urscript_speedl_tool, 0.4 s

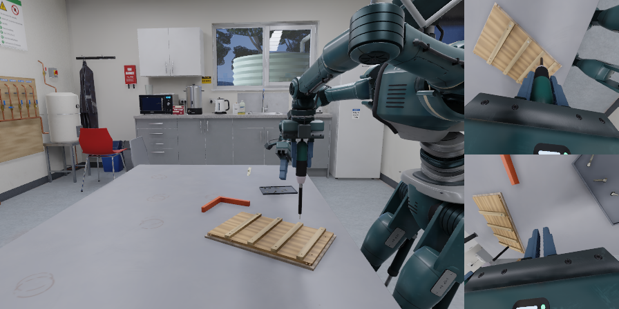R 192 303 1118, -17 87 -47, 41 50 77, 8. L 197 189 842, 1 100 0, 100 -1 -8, 30. Base. Camera 404, 0 19 98, 100 1 0

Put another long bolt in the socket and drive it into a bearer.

speedl(in_tool([0.050, 0.057, -0.017, -0.02, 0.13, 1.37]), a=5) # right
rq_move(234) # right
speedl(in_tool([0.000, -0.001, 0.000, 0.00, 0.00, 0.00]), a=5) # left
rq_move(255) # left
set_base([0.000, 0.000, 0.000])
